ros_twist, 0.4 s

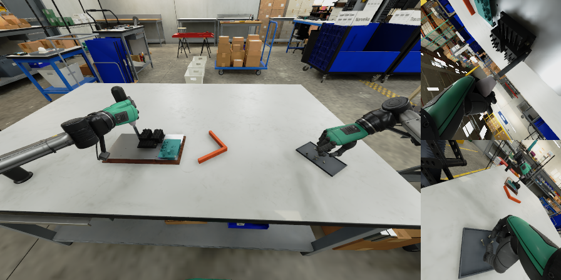R 551 -419 26, 0 7 -100, -3 100 7, 5, tips 18 32 107, 18 61 108, 7 44 74, -10 40 66, -21 39 59. L 675 348 150, 85 51 -13, -49 86 15, 0, tips 16 -62 116, 22 -47 118, 4 -31 116, -9 -37 74, -23 -36 71. Base. Head 2 29. Camera 198 2 435, 73 2 -68, 3 -100 -1

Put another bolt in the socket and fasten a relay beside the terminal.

right_twist: {linear: {x: 0.000, y: 0.000, z: 0.000}, angular: {x: 0.00, y: 0.00, z: 0.00}}
right_gripper: {position: 0.005}
right_thumb: {thumb_x: 0.000, thumb_y: 0.000, thumb_z: 0.000}
right_index: {index_x: 0.000, index_y: 0.000, index_z: 0.000}
right_middle: {middle_x: 0.000, middle_y: 0.000, middle_z: 0.000}
right_ring: {ring_x: 0.000, ring_y: 0.000, ring_z: 0.000}
right_little: {little_x: 0.000, little_y: 0.000, little_z: 0.000}
left_twist: {linear: {x: -0.001, y: -0.001, z: -0.010}, angular: {x: 0.00, y: 0.00, z: 0.00}}
left_gripper: {position: 0.001}
left_thumb: {thumb_x: 0.000, thumb_y: 0.000, thumb_z: 0.000}
left_index: {index_x: 0.000, index_y: 0.000, index_z: 0.000}
left_middle: {middle_x: 0.000, middle_y: 0.000, middle_z: 0.000}
left_ring: {ring_x: 0.000, ring_y: 0.000, ring_z: 0.000}
left_little: {little_x: 0.000, little_y: 0.000, little_z: 0.000}
cmd_vel: {linear: {x: 0.000, y: 0.000}, angular: {z: 0.000}}
head: {pan: 0.00, tilt: 0.00}
